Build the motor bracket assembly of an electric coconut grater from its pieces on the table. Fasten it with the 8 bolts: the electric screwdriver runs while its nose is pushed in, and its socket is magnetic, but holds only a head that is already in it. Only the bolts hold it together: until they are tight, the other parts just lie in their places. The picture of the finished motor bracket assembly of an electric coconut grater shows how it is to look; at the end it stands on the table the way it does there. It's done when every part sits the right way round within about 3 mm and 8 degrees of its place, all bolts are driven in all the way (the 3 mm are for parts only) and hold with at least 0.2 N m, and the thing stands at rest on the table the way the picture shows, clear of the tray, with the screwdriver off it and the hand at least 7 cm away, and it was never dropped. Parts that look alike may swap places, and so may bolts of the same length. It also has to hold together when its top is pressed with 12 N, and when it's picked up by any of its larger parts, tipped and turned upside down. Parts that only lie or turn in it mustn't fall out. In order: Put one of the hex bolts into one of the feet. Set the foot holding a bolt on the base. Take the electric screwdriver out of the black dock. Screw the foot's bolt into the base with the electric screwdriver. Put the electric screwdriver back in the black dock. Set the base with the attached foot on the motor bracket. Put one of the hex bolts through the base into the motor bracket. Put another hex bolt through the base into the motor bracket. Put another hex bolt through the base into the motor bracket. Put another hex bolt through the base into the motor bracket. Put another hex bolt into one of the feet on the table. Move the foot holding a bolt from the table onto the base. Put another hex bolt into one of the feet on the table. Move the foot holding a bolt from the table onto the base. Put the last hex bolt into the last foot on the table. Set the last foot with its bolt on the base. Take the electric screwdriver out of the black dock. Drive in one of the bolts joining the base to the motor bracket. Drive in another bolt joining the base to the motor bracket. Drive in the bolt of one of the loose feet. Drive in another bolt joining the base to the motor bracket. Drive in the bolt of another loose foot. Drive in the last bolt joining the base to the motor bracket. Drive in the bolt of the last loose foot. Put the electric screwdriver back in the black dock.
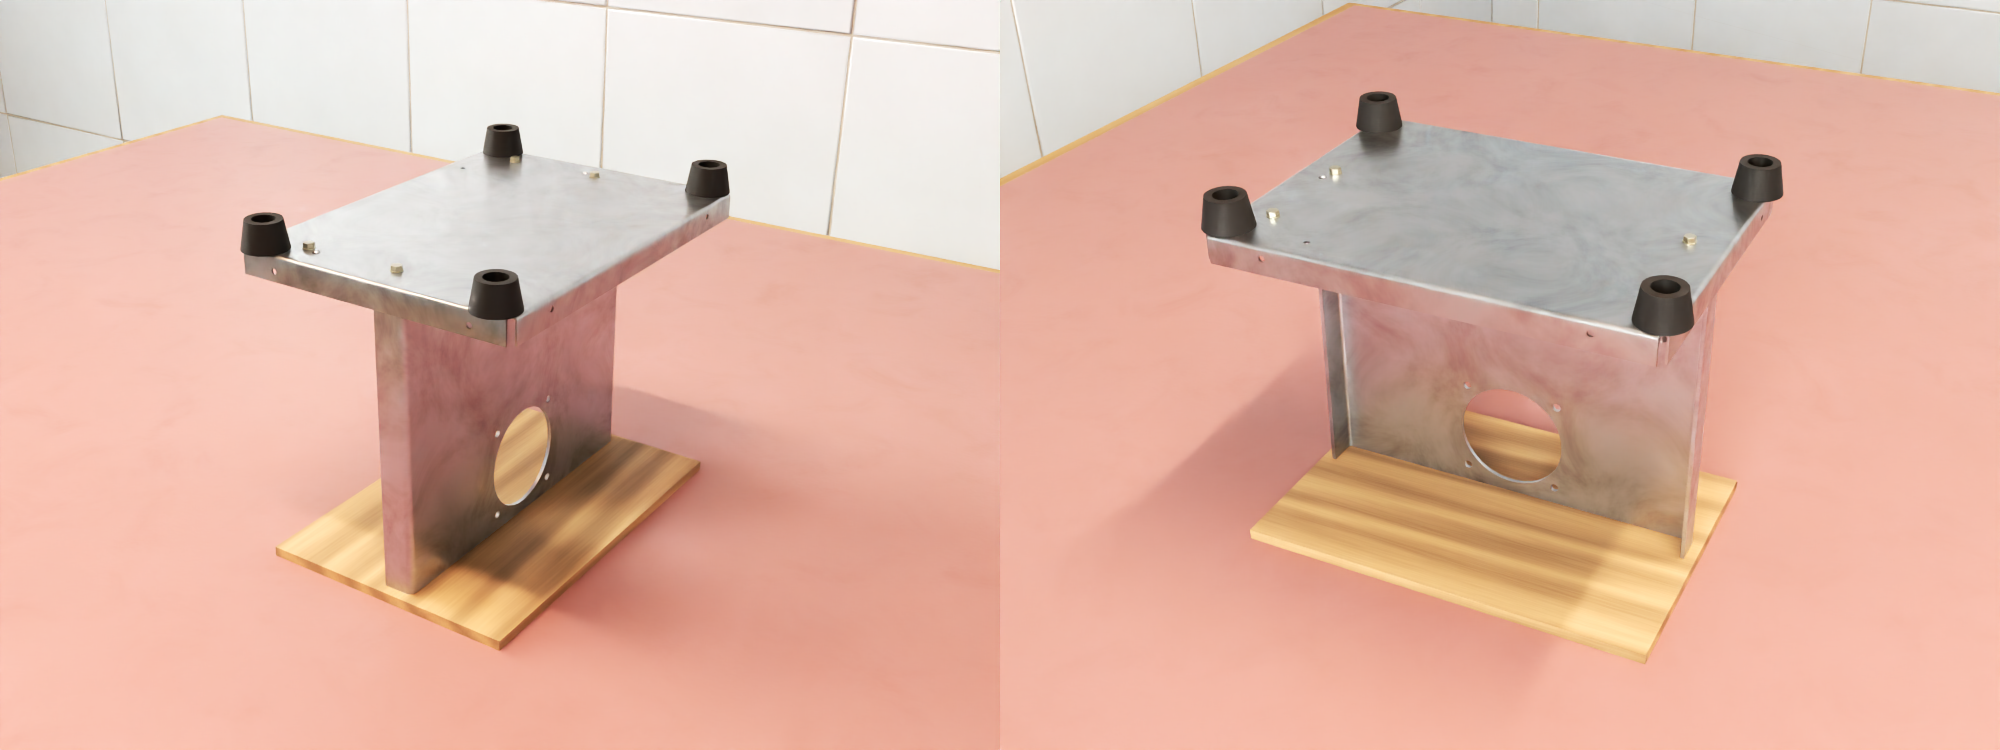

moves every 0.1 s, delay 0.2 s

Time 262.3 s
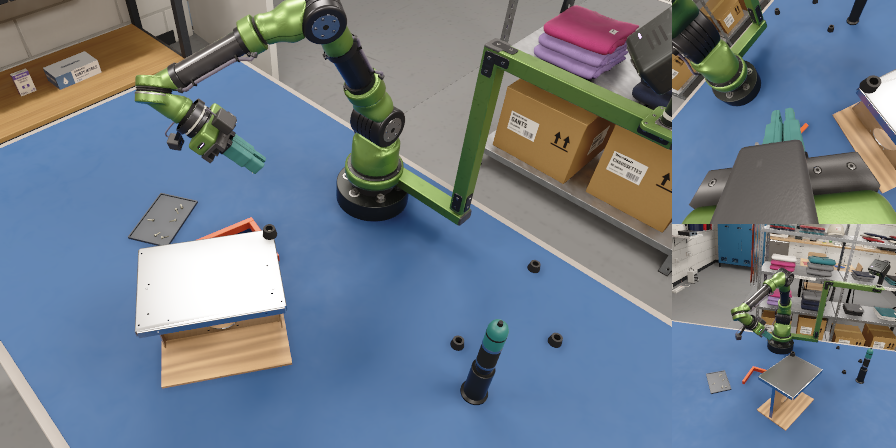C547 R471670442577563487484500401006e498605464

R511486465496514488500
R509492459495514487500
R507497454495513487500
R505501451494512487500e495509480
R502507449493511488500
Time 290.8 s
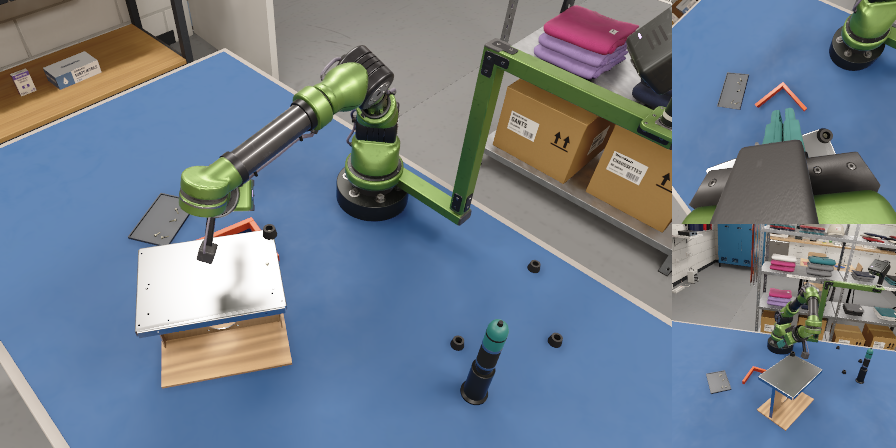C547 R462666415491569572599500513006e517618433

R510495484508482502500
R509497483508483502500
R508498483508483503500
R508499483507483504500
R508501482507483504500
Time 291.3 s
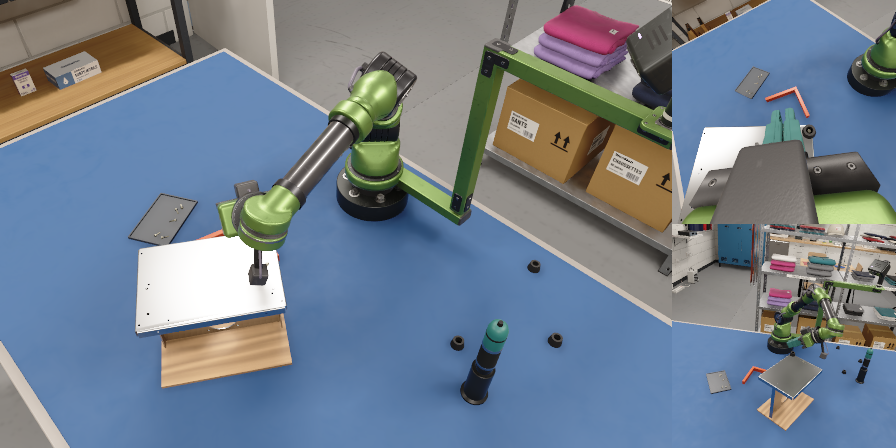C547 R467664407467558574591499541006e525620431

R508503482507483505500
R508504482507483505500e509500501
R507505481507483506500e502498502
R506506480506483506500
R506507480506483506500e502500501
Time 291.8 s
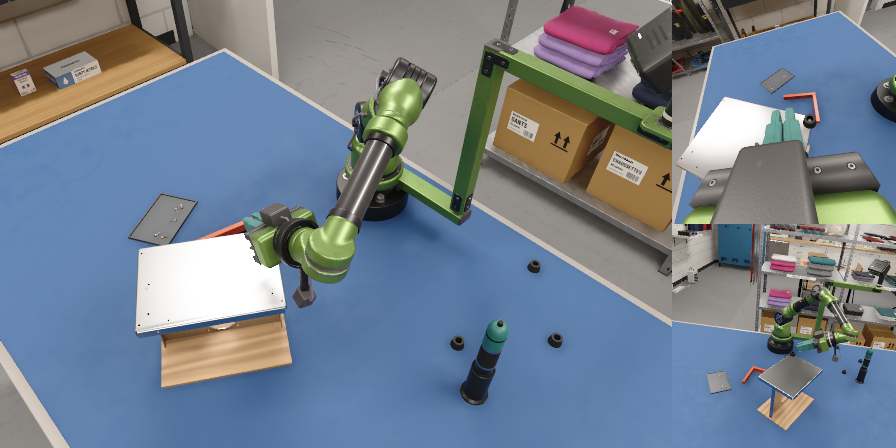C547 R472665396437543565572500570006e531620431

R507507480505482507500
R506506480505483507500e500499501
R507506479504483507500
R506506480504483508500e501501499
R507505479503483508500
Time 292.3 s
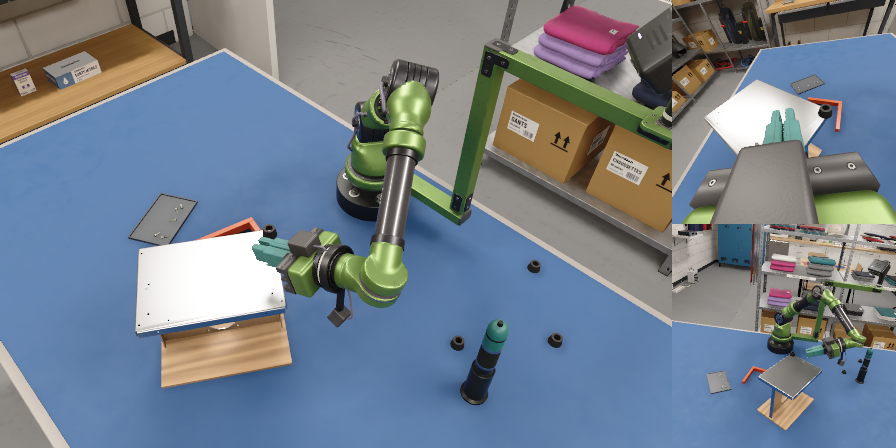C547 R475668386415528545546500589006e532620430

R506507483503486506500e499502498
R505511488502490504500
R501513494501495503500
R500513498
R500509500
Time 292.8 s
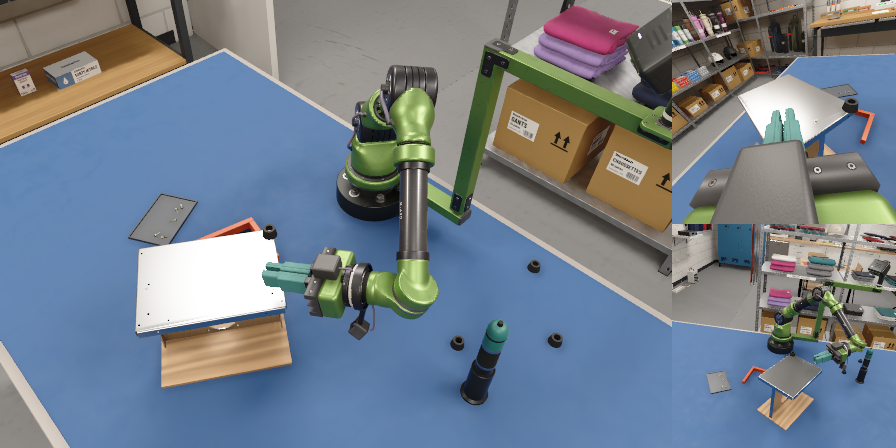C547 R478673378405517526526499597006e533622429

hold
R500501500
hold
hold
hold
hold
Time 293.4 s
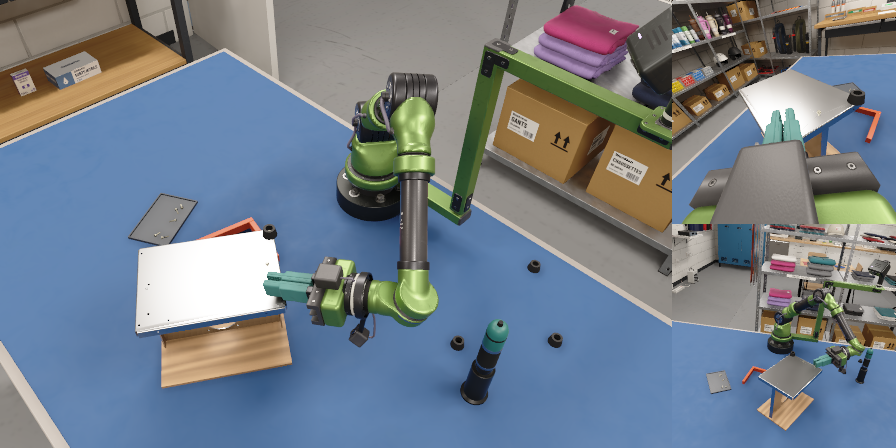C547 R478675378405517526526500597006e533623428

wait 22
R500501500
R500502501
R500504501
R500504501
R500503500
R500503500
R500503500
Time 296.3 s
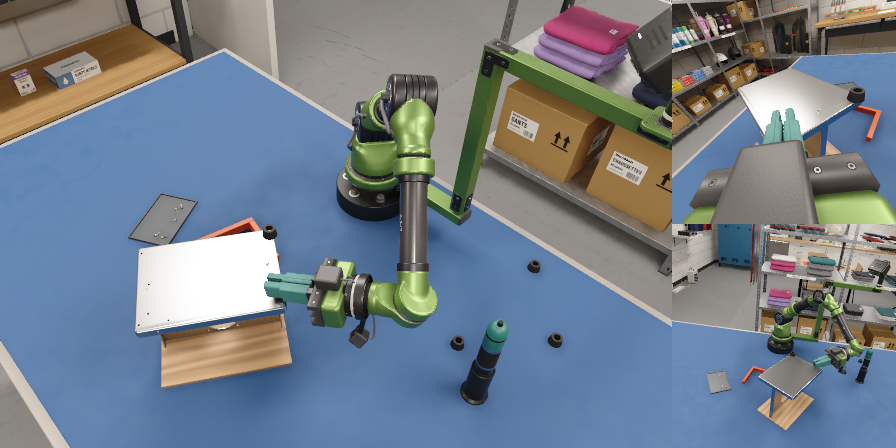C547 R478677378405517525526500597006e533623428

R500503500
R500502500
hold
hold
hold
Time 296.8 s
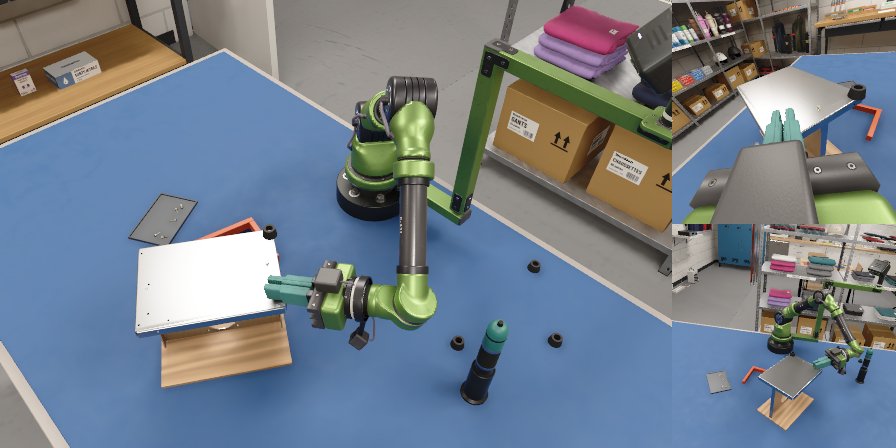C547 R478678378405517525526500597006e532624427

hold
Re507500501
R500500500500500500516
hold
hold
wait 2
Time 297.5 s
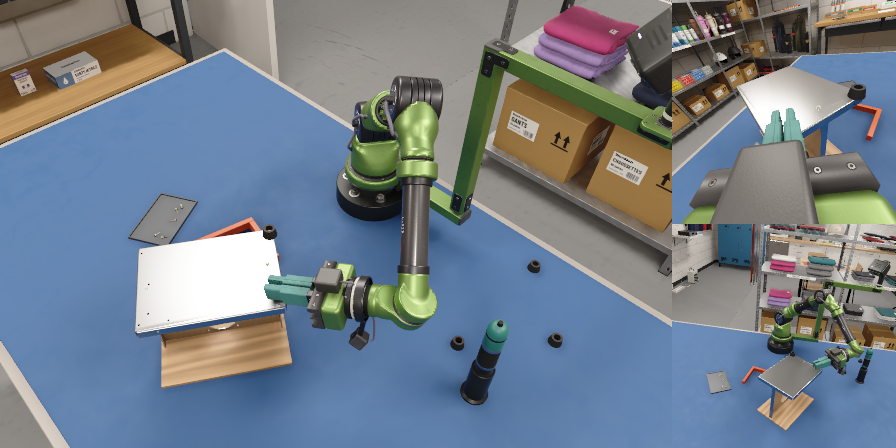C547 R478678378405517525526500597022e534624427

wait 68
R500495500
R499489501e495494505
R494483504499499497500
R486480509498498494503
R477480515497496491500
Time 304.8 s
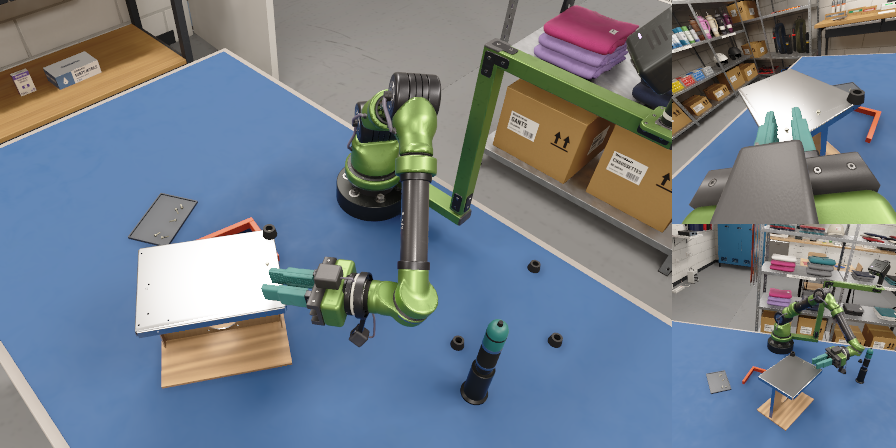C547 R477674379405518525525499597022e532621430

R468482521497495487500
R463485526497495484500
R462488529497495483494
R463493530497494482500
R464499530497493482492
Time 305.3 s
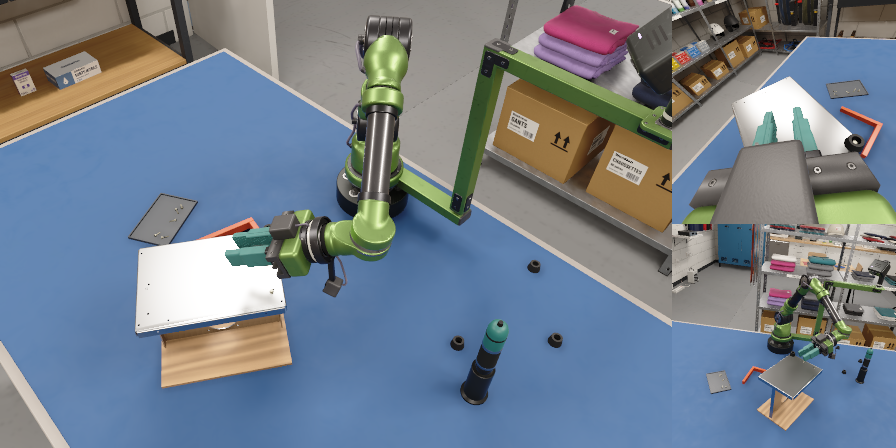C547 R458665392412545514516499599025e521606450

R465505532497494482500
R466510534498494482500
R468516535499493482500
R470522537499493483500
R473528536499494484500
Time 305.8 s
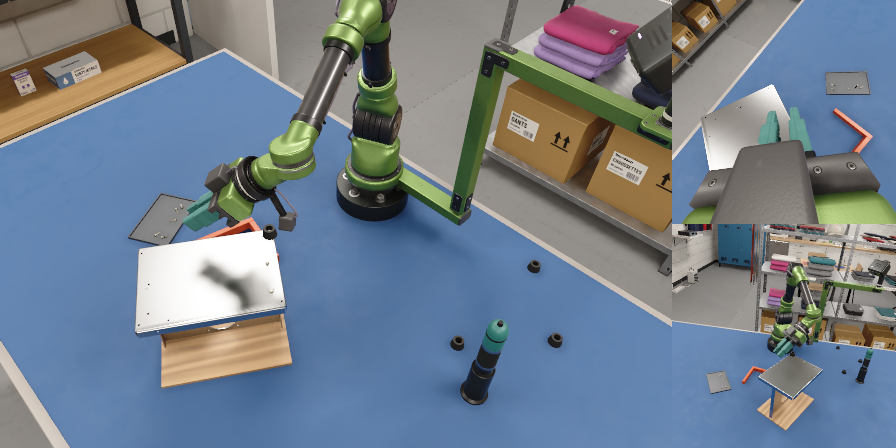C547 R441669407428569504505499600017e517600469

R475532535499495484503
R478535533500495484500
R481537532501494485500
R483539532501494486500
R482539533501495486497
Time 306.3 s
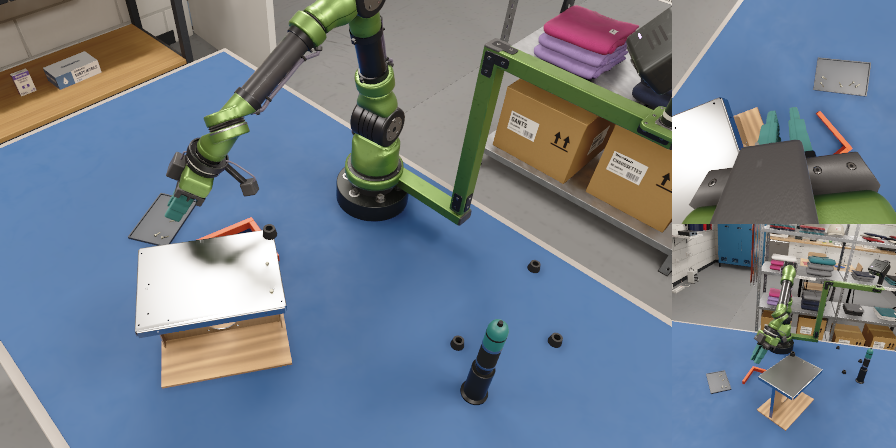C547 R427688427453588497493500600020e510600471

R482538534501495486500
R482536534501494485500
R482535536502494485500
R483534537502494485500e458519510
R485533537503494485500
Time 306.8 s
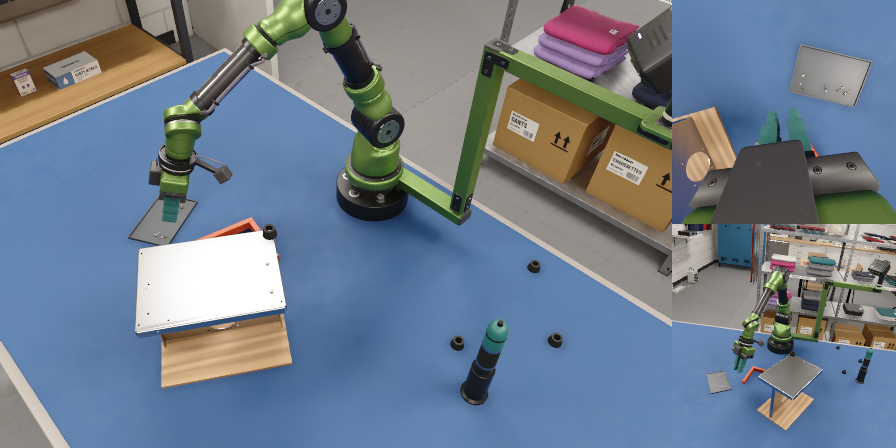C547 R417708446479598496483500599016e492607470

R486531535503494486500
R490529527502495489500
R493527520502497493500
R496521511501499496500
R498515505
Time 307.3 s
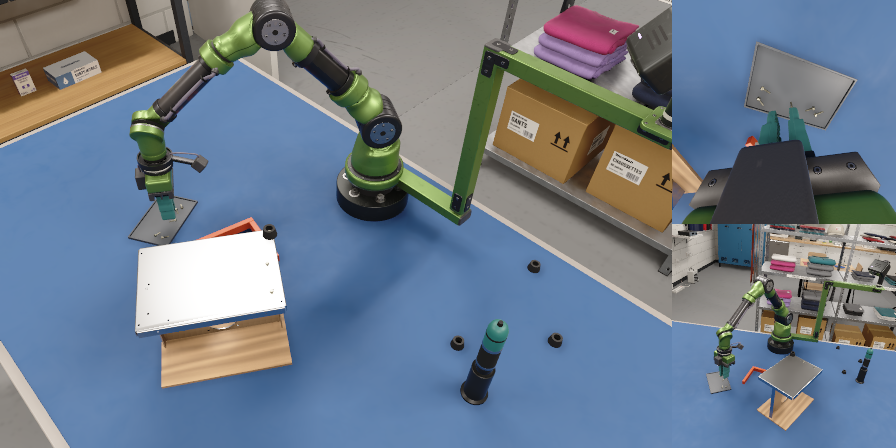C547 R412722460499600499476501597016e473618474

R500508501
hold
hold
hold
hold
hold
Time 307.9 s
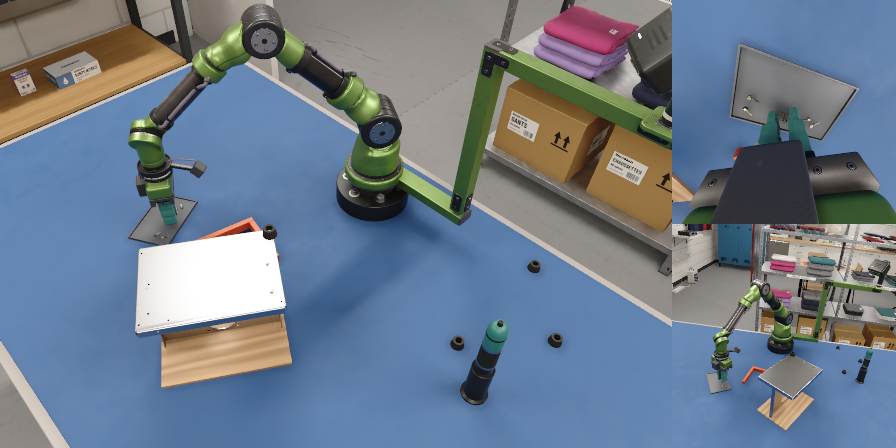C547 R411726461500600499476501597016e471621474

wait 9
R500502500
R500504500501500500500
R499505499
R499505499
R499503500500499501484
R500501500
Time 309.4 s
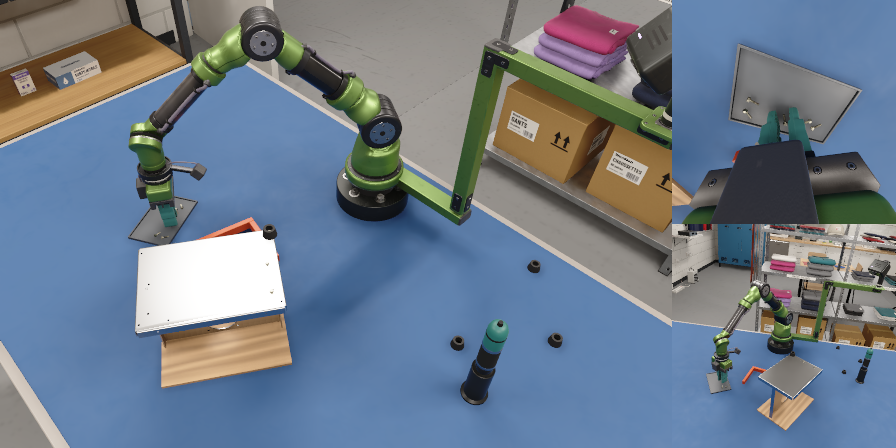C547 R411729461500600500476500597016e470622474

R500500500500500500500
hold
hold
hold
hold
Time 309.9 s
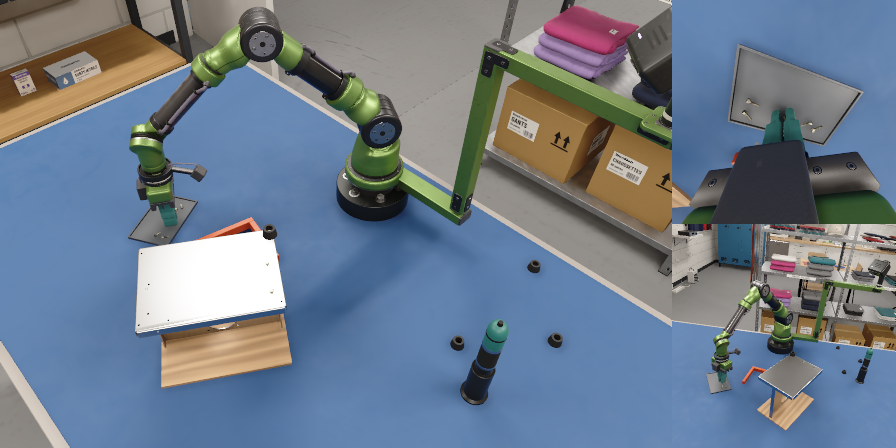C547 R411729461500600500475500597006e470622474

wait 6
Re501500496
hold
hold
hold
hold
R500498500
R499495500
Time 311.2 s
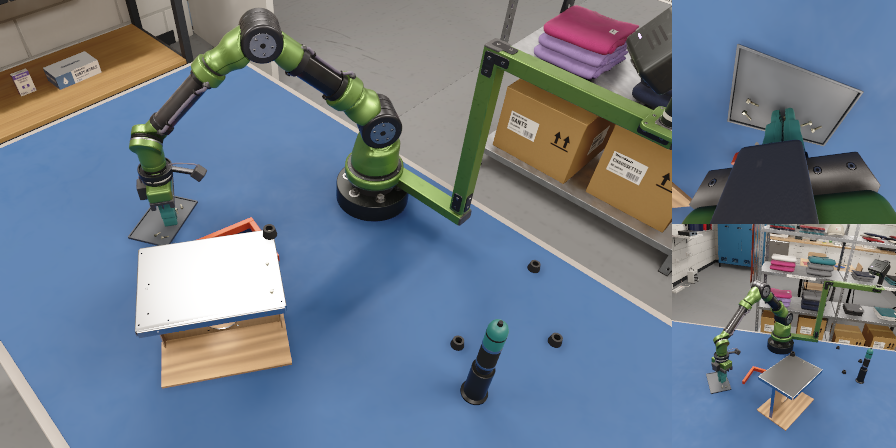C547 R411729461500600500475500597006e470622473

R494494500
R488496500
R486500500
R487502500
R492505500
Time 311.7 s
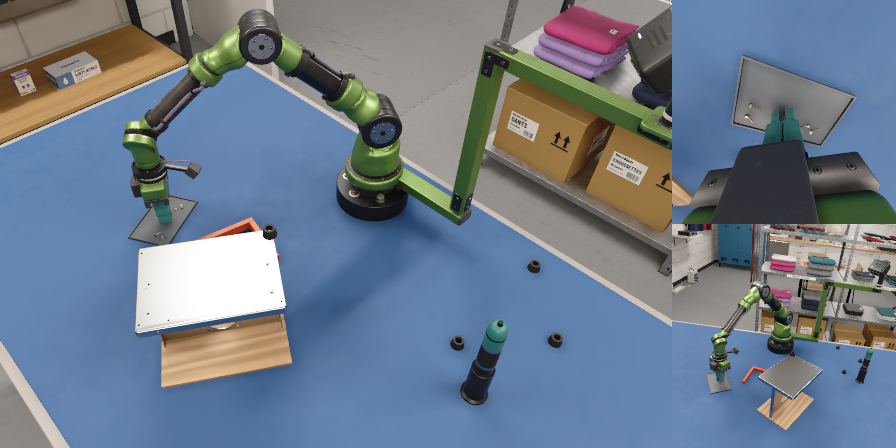C547 R407727461500600500475500597006e469623473

R496506500500500500515
R499505500500500500509
hold
hold
hold
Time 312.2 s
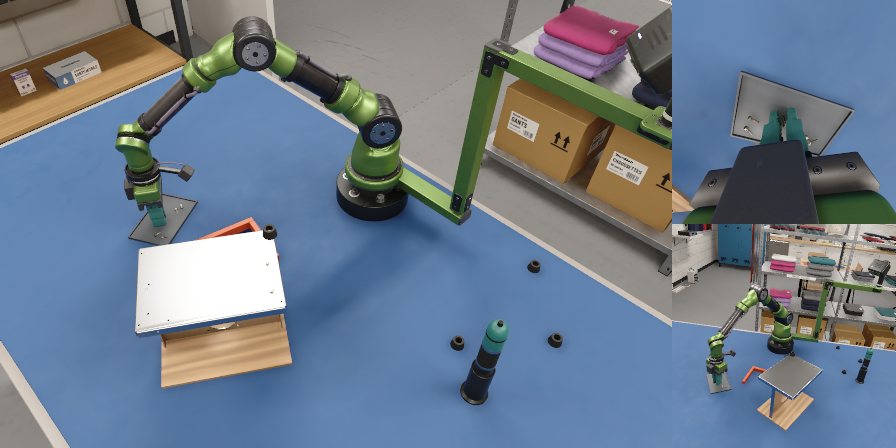C547 R405729461500600500475500597021e467626473

hold
hold
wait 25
R503501501
R506501502500501500500
R509501502
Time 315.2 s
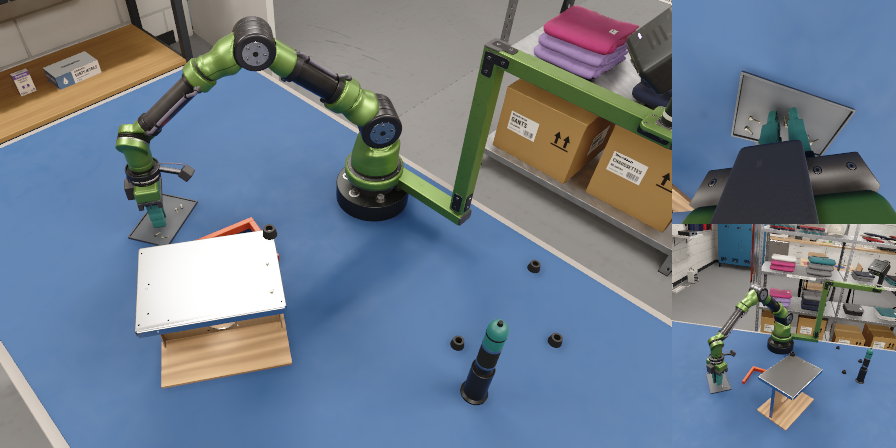C547 R405729461500600500475500597015e467625473

R510501502500501500500
R509501502500501500500
R507501502500501500485
R505501501
hold
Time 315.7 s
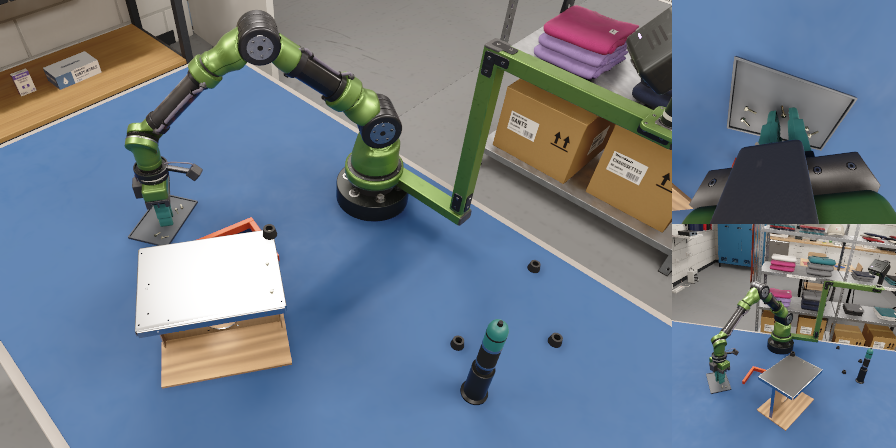C547 R409729462499600500477500597015e469623473

hold
R500501500
hold
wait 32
R500497500
R500491500
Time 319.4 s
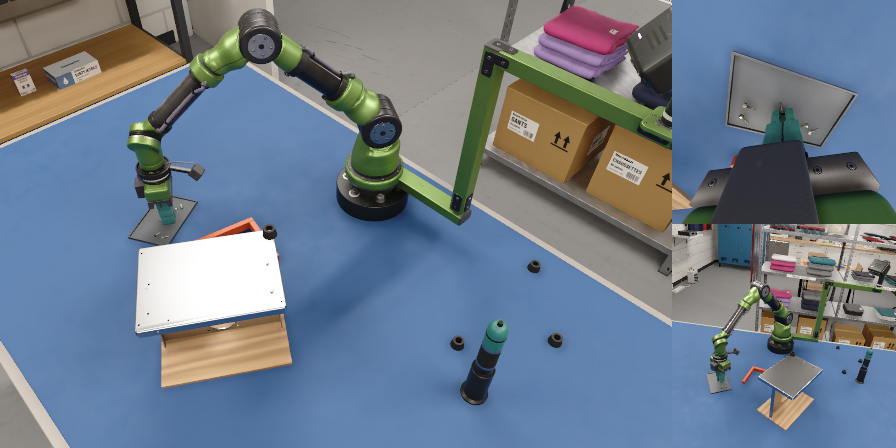C547 R410729462500600500478500597006e470622473

R503480495501503498500
R507472489501506495500
R513466481501510492500
R518463475501513489500
R521462469501514487500
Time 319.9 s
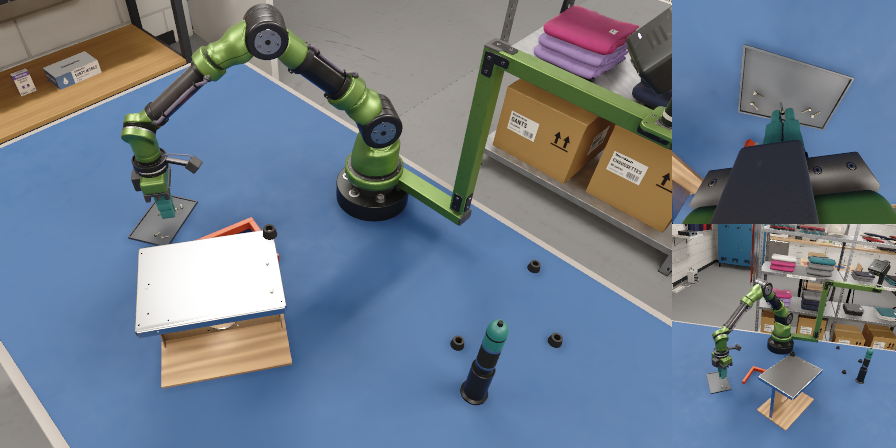C547 R413718458506600501486500599006e474619471

R521463467500514486500
R520464466499514486500
R518466465499514485500
R516467464498513484500
R515467463497511484500
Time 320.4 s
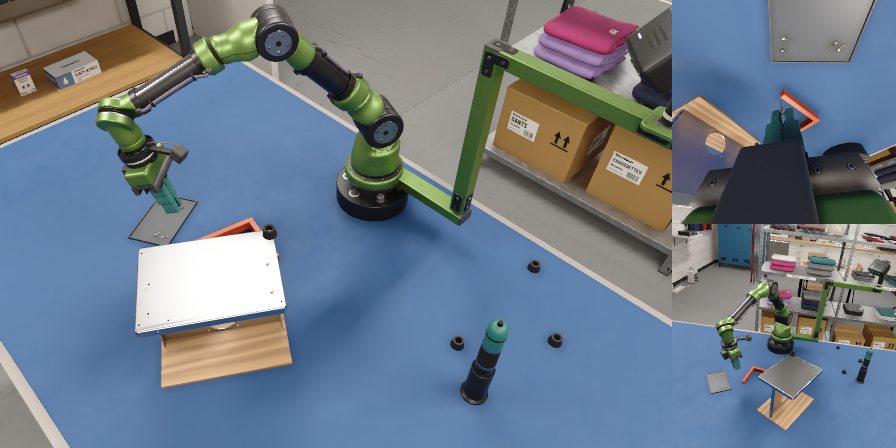C547 R424698441530595496512500599006e476618466

R514467463495510484500
R514469461495510483500
R513472460494510483500
R511474460494509483500
R509477461493509483500
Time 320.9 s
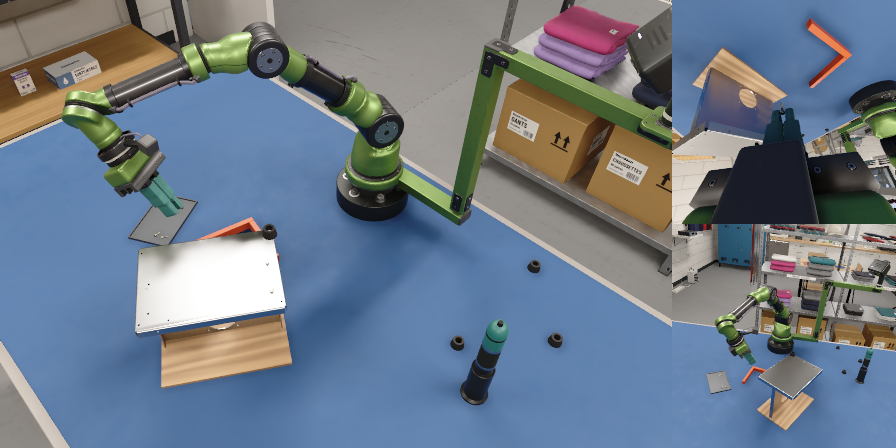C547 R432679418557580480533500595006e471625461

R508479462493510483500
R505482465492510484500
R502486467491510485500
R498491470491510485500
R496495471491510486500
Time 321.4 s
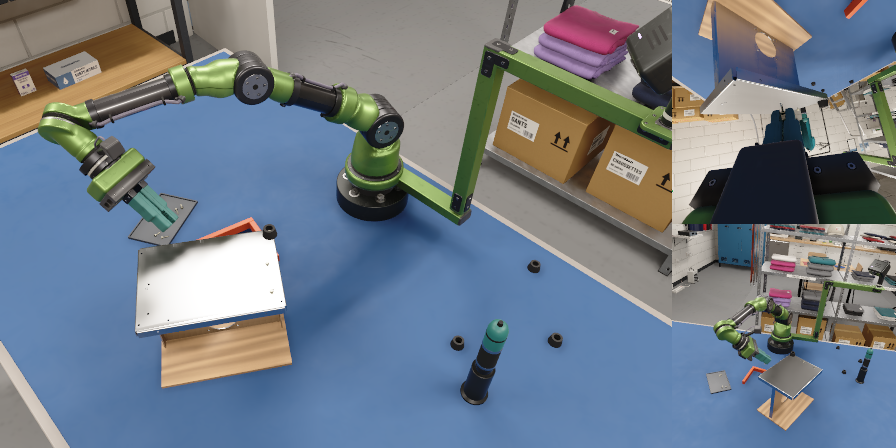C547 R435670401571559462547500588006e464636457

R494498473490511486500e491518498
R492501475490511486500
R490503476490511487500
R490505476490511488500
R491508480491509491500
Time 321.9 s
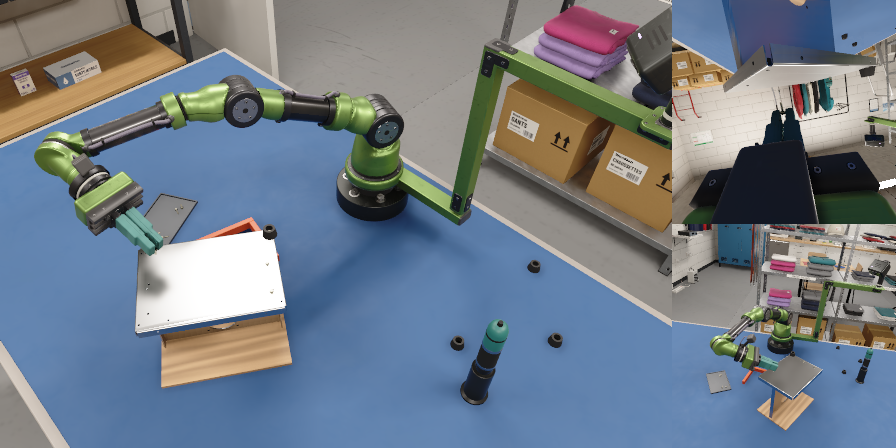C547 R432669387574531440563500578006e460646455

R493511487493507494500
R497512493496504496500
R499513497
R500509499
R501503500
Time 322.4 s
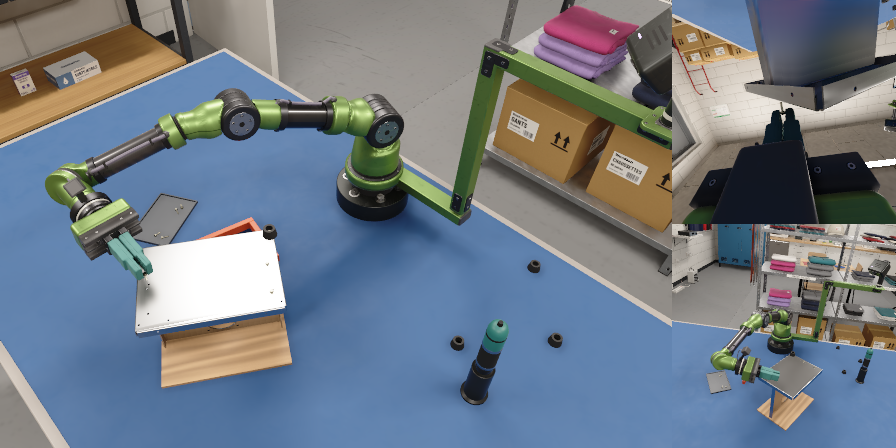C547 R430675380570516430570500571006e458651454

hold
hold
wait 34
R500501500
R500503500
R500504500
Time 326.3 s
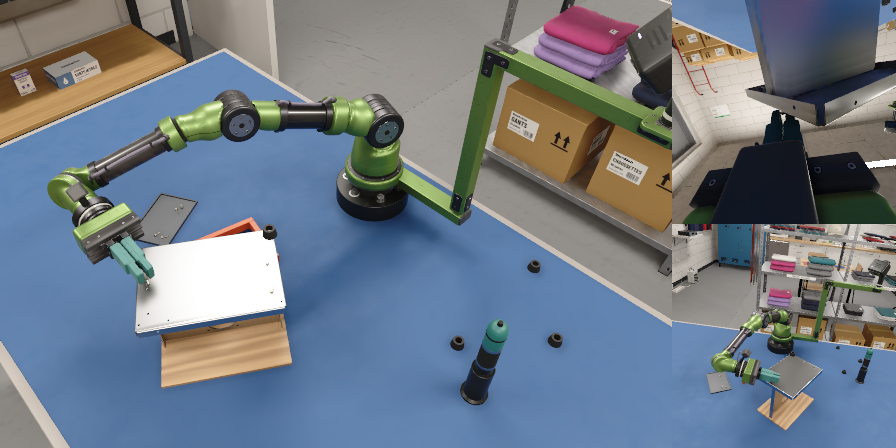C547 R430676380570516431570500571006e458651454

R500503500
R500503500
R500503500
R500503500
R500503500
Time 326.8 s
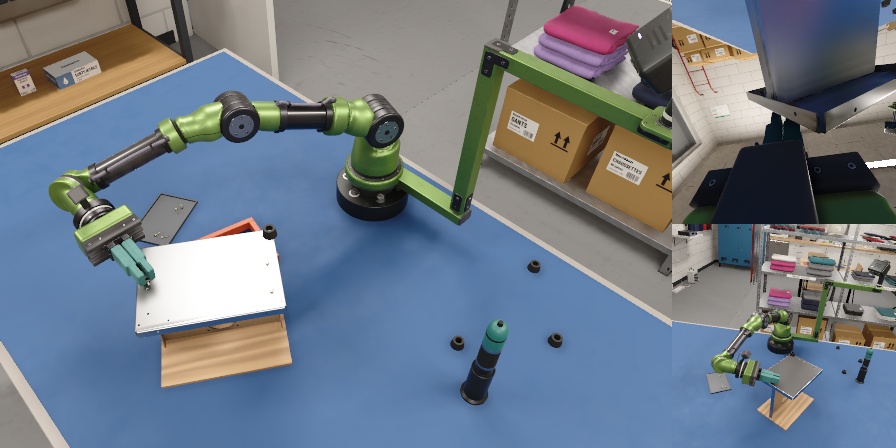C547 R430677380570516431570500571006e458652454

hold
hold
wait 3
R500500500500500500516
hold
hold
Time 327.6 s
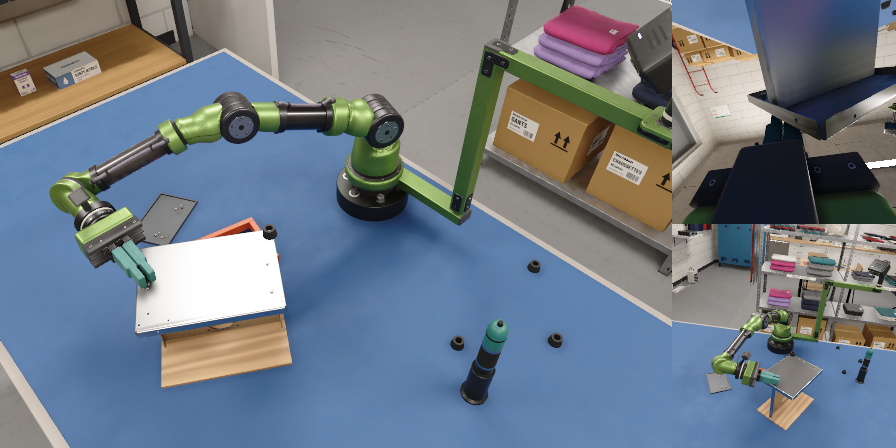C547 R430678380570516431570500571006e458652454

hold
hold
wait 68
R500497500
R500492501
R502486504501499501500
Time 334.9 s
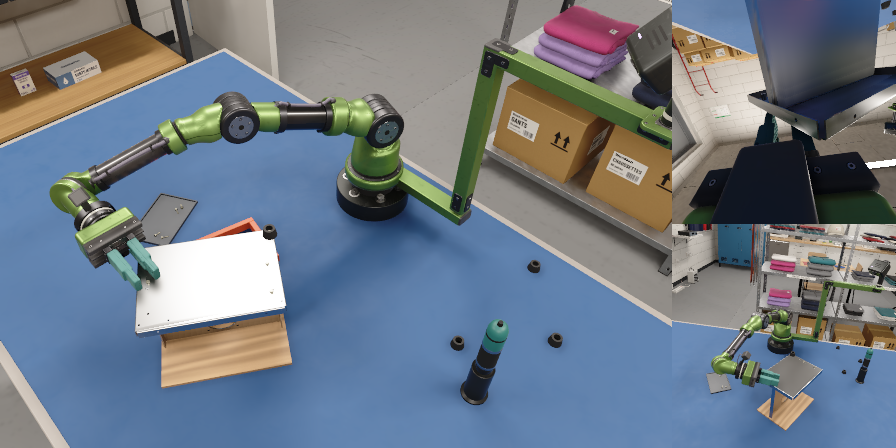C547 R430677381570516431570500571022e458652454

R504483511503498503500
R507484521505495506503
R510488533508492509500
R512493540509490510497
R511496541509489512500
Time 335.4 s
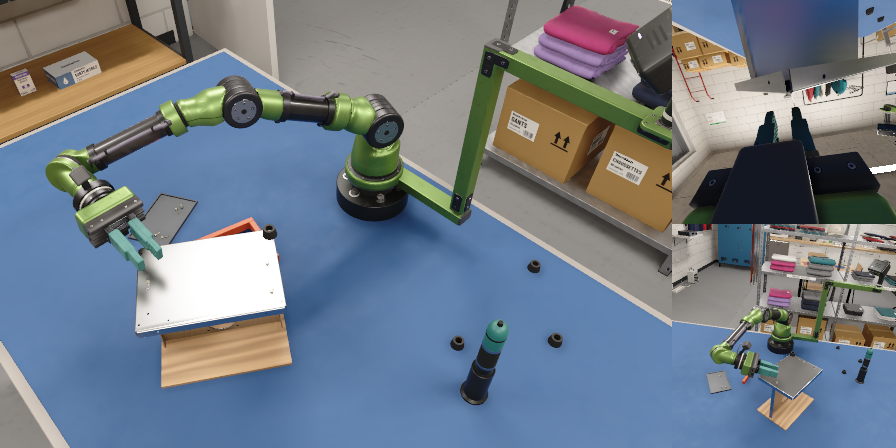C547 R433670389573527437566501576022e460642458

R509501540509488513493
R506506539509487513500
R503511537509487512491
R500515535508487513500
R497520533507486513500
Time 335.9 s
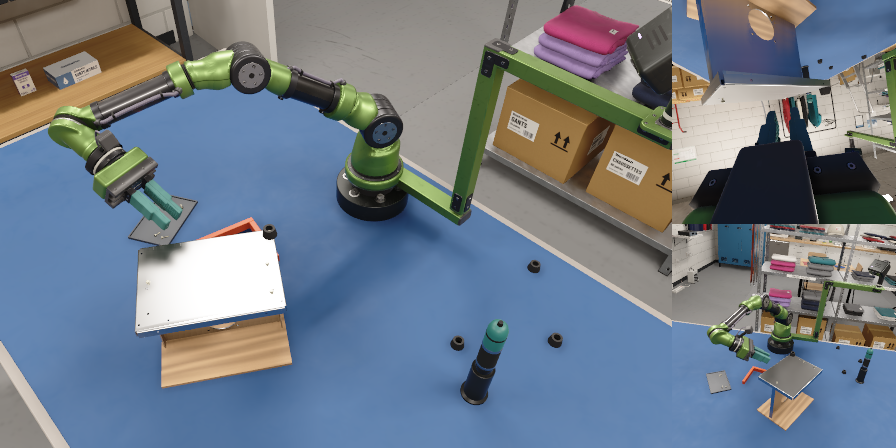C547 R436673412574555461547501588016e464632465

R494524530506486513500
R492528528505486513500
R490529526504487514500
R487531524504487514503
R486532524503486514500
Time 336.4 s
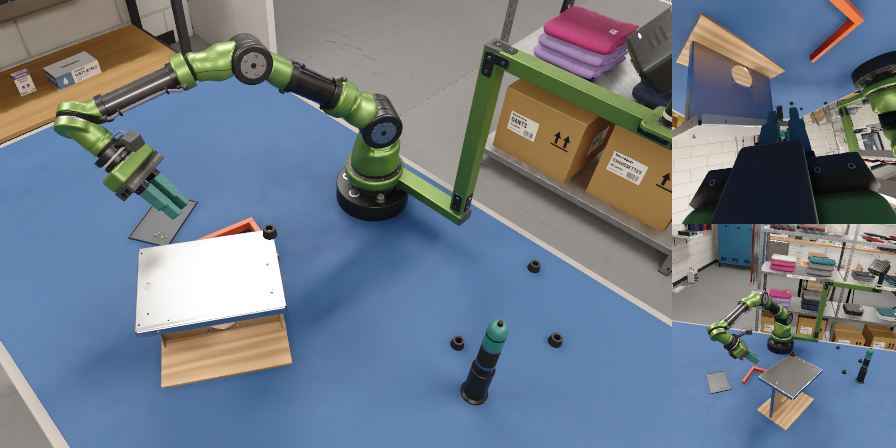C547 R433685426566573482526501597016e465629467

R484533524503486514500
R482533524502487514500
R480534523501487514495
R479534523500487514500
R478534522500487514500
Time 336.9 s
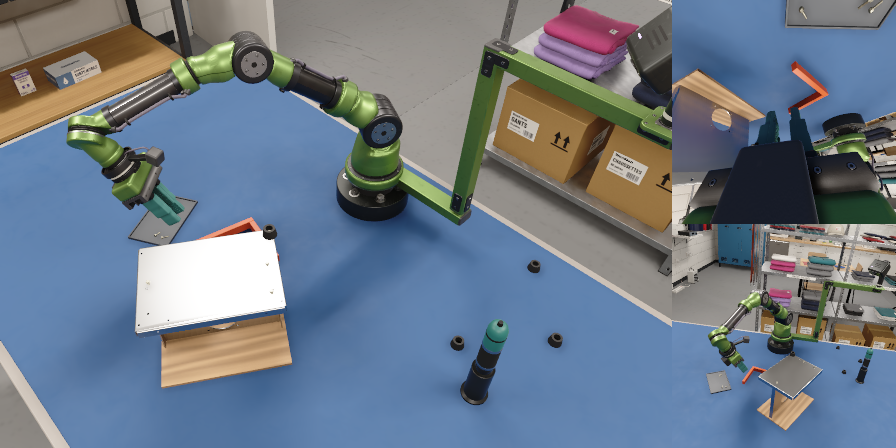C547 R422704440545589500498501600019e465629468

R477533520499487514505
R479532517498489513500e496503510
R483531513498492510500
R489526508499494506500
R496519503500497503500
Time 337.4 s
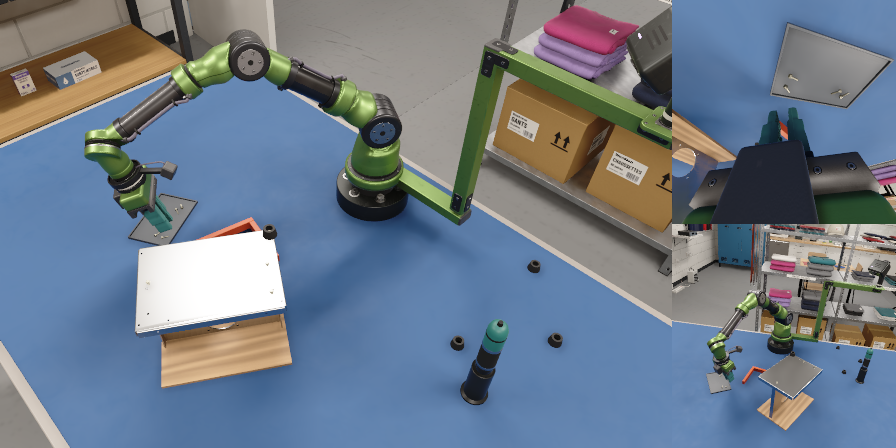C547 R413720448526596505480501598014e463631472

R499512500
R500506500
hold
hold
hold
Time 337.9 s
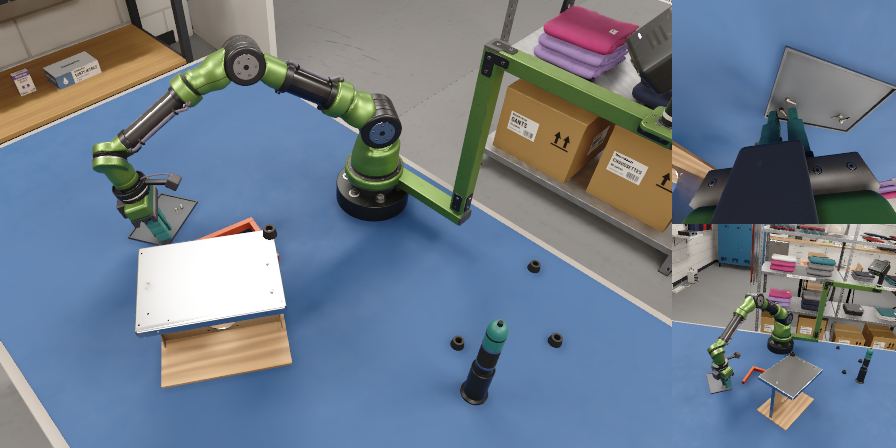C547 R411726449523597505477500597014e461633472

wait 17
R501501500
R501503500
R500504500
R500505500500500500486
hold
hold
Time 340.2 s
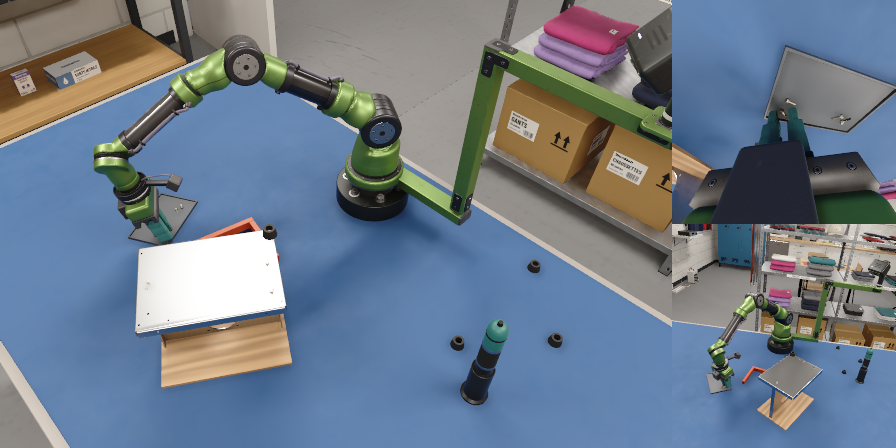C547 R412727449523597505477500597014e461633472

hold
hold
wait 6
Re503499491
hold
hold
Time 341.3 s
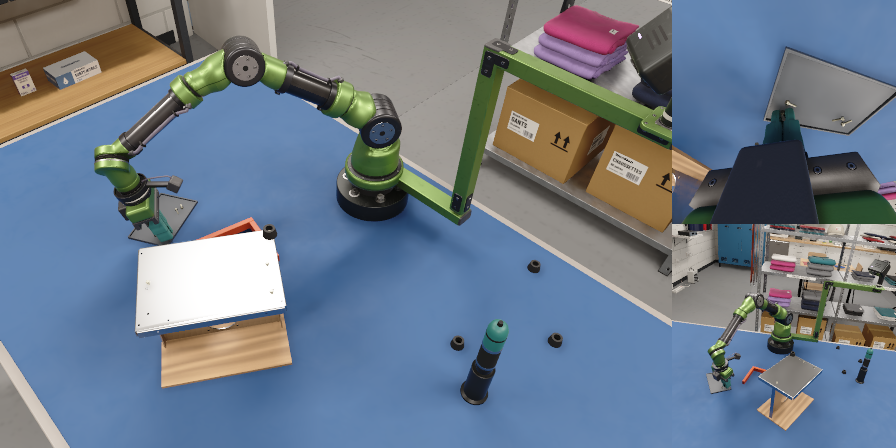C547 R412728449524597505477500597006e461633470

R500500500
hold
R500497501
R498494503
R494494510
R490497516
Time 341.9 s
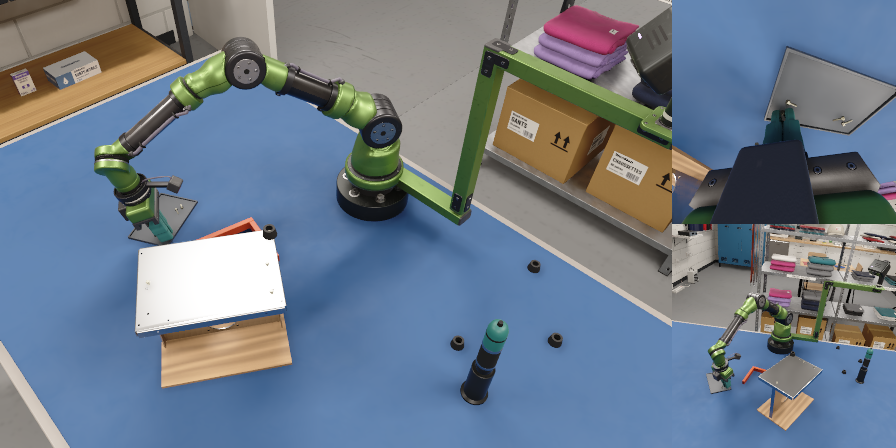C547 R412727449523597505477500597006e462633470

R488500518
R487502516
R491505511
R496507505500500500515
R499505501500500501509
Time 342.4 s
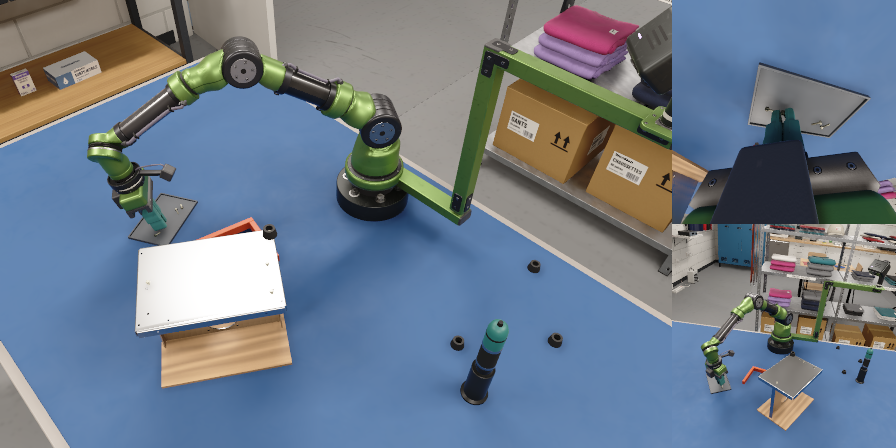C547 R406727457524597505477500597006e459636473

hold
hold
hold
hold
hold
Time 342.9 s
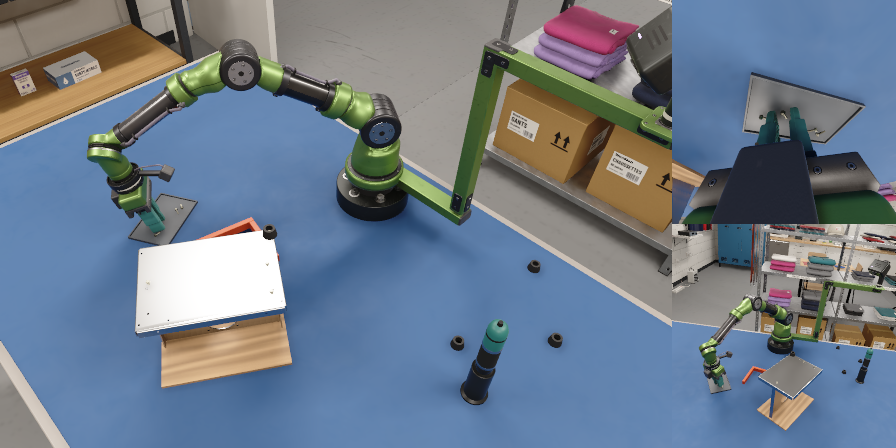C547 R405728457523597505477500597015e459636473

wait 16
R499500500500499500500
R498501499499498502500
R496501499498495505500
R494502498497492508500
R492502497496490510500
